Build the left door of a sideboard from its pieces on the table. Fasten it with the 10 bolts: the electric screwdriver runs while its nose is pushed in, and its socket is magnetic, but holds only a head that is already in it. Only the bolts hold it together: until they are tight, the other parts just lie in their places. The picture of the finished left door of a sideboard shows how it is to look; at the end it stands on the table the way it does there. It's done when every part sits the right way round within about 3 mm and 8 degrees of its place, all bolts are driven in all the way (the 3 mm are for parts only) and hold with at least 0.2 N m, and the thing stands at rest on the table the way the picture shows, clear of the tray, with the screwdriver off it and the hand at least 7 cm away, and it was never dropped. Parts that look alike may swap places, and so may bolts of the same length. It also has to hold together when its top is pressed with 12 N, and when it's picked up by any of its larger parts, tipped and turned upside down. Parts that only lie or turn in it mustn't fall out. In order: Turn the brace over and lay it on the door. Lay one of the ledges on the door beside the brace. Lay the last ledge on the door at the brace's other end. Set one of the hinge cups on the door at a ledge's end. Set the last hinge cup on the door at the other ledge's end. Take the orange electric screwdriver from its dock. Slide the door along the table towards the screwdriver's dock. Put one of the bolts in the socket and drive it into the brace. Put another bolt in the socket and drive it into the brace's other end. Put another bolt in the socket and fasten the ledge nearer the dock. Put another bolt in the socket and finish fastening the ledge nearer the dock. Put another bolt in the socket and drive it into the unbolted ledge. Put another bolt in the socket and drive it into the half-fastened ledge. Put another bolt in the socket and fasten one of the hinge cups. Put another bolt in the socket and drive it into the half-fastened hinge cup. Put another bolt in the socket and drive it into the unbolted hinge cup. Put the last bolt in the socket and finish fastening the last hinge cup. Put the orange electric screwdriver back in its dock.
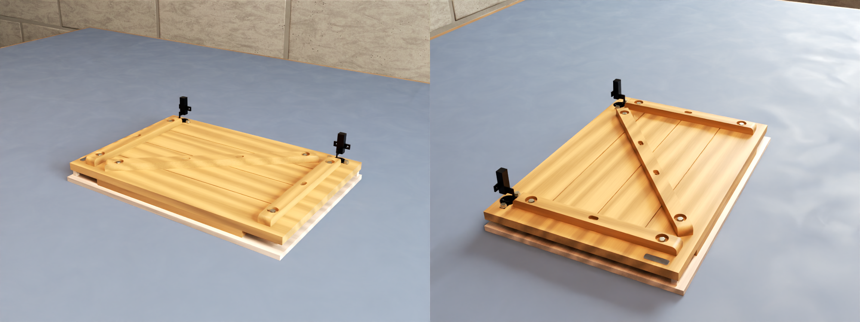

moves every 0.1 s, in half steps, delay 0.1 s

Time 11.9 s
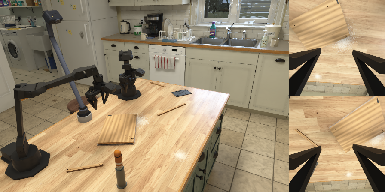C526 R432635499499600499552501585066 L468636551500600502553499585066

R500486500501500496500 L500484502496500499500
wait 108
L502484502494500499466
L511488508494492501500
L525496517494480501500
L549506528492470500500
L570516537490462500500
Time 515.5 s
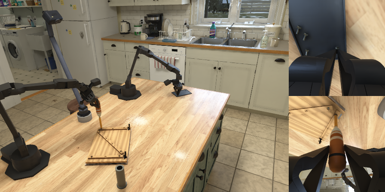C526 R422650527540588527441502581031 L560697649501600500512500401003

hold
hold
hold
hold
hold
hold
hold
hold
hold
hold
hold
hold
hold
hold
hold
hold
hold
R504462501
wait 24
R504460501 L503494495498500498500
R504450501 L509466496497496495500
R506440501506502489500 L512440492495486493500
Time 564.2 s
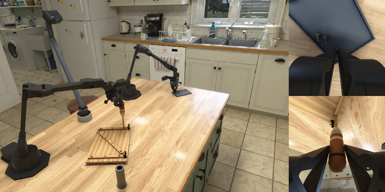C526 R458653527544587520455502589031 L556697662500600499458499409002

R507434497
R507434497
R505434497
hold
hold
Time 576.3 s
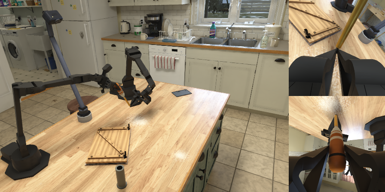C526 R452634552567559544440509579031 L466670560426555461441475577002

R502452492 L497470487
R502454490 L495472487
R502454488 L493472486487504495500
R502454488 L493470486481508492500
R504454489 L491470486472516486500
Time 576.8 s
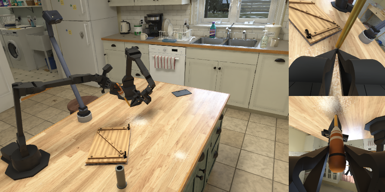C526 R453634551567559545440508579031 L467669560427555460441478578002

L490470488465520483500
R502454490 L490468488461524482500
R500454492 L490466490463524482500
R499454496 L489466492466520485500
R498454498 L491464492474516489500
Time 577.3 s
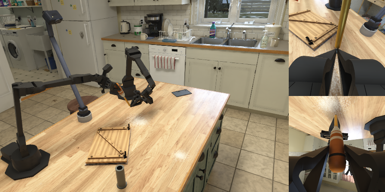C526 R453634551567559545440508579031 L467670559427555460452499588002

R498454500 L491464492479512492500
hold
hold
hold
hold
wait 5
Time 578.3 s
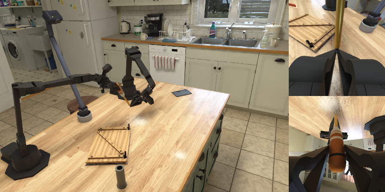C526 R452634552567559545440508579031 L467669559427555460455505589002

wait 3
R494442501506500491500 L495476493492502498500
R482422511508500489500 L501494496496500499500
R477408514509500487500 L504506499498498500500
R481400514511500486500 L508510502
R493418507509500487500 L515512507
R509456494504500493500 L523510515500498502500
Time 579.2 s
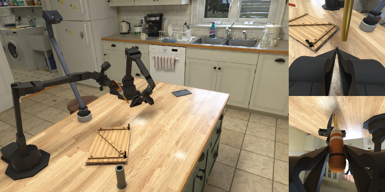C526 R450630554568558545440508580031 L467671560427555460455505589002

R517486487501500496500 L537508520513488509500
R517502487 L552508525536468522500
R512508490 L540502516546460526500
R507502497 L507498504535470519500
R502492500 L473490490514488509500
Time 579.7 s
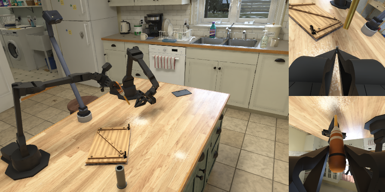C526 R452633552568559544440509580031 L475673563428555458440481578002

R502486500 L458480483
R502484500 L463472482
L476468487
L488468489
L493470493
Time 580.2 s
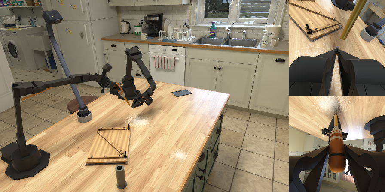C526 R452634552567559544440509580031 L468672561427555460441477577002

R502476498 L495472493
R500470498 L495474493
R500466498505500495500
hold
hold
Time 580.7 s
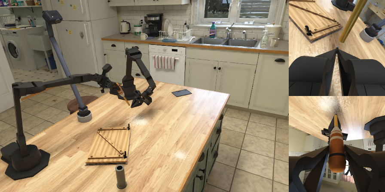C526 R452634552567559544440509579031 L468672561427555460441477577002

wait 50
L499476494
L495474493
L493470493
L491468492
L491466492
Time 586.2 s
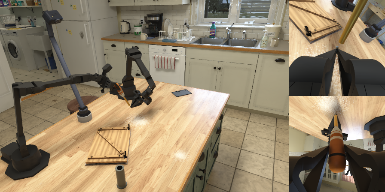C526 R452634552567559544440508579031 L467672561427555460440476577002

L495466493
L497468493
L498468491
hold
L498470491
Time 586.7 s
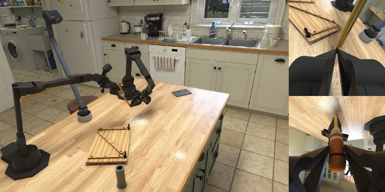C526 R452634552567559544440508579031 L466670561427555460440476577002

L498468491
hold
L500468492
L500468492
L498468489
L498466489
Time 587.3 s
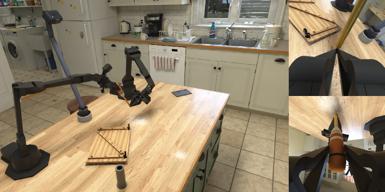C526 R452634552567559544440509579031 L466670560427555460440475576002

R503464496
R503464495 L496466489
R506464493 L495466487
R508464489 L492466488
R509464487 L490466488489502496500
R511464488 L490466488483508492500
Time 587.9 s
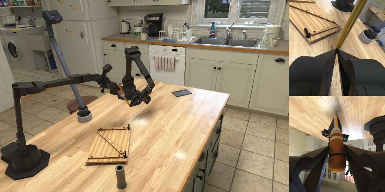C526 R452634552567560545440508579031 L466670560427556460440476576002

R511464486 L490466490474514489500
L488466489466520485500
L488466489463524482500
R508464489 L490466490463524482500
R508466491 L490464490466522485500
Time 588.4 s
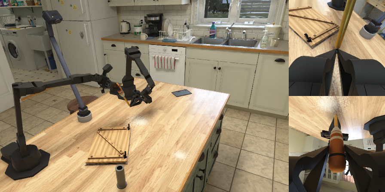C526 R452634552566560545439507579031 L466670560427556460448493585003

R507466495 L490464490470518488500
R507466497 L490464490477514491500
L489464492
R507468495
hold
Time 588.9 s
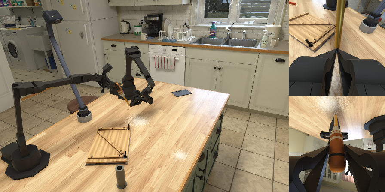C526 R452634552567559545440507579031 L466669560427556460454503589002

hold
hold
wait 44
R507480497505508497500 L491468492490502498500
R506488501508516500500 L493470493492500498500
R508484502512526500500
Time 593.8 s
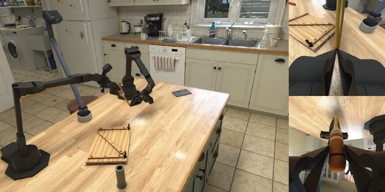C526 R452633552567559544442506581031 L466669560427556460454504589002

R509478504516534501500
R507474506518538502500
R505474505518540502500
R501474504516540501500 L489468492
R501474504518540502500
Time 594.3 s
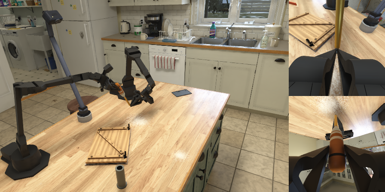C526 R453633551575559532465494594031 L467669560428556460454504588002

R501474504518540502500 L489466492
R501474504518542502500
R501474504518542502500
R502474502518542502500 L493468493
R500474500520542502500
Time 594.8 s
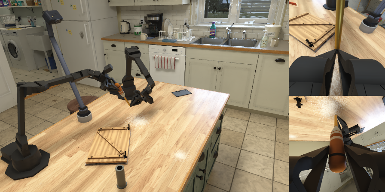C526 R453633551579560514496482598031 L467669560428556460454504588002

R500474500520542502500
R500474500520542502500 L494468491
R498474500520540502500
R498476502518536502500
R498476502514528501500
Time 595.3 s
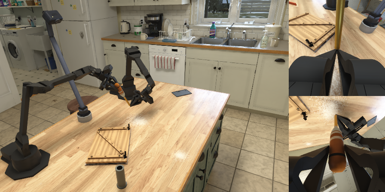C526 R453633551577563498526470592031 L466669560428556460454504589002

R500476502510518500500
hold
hold
hold
hold
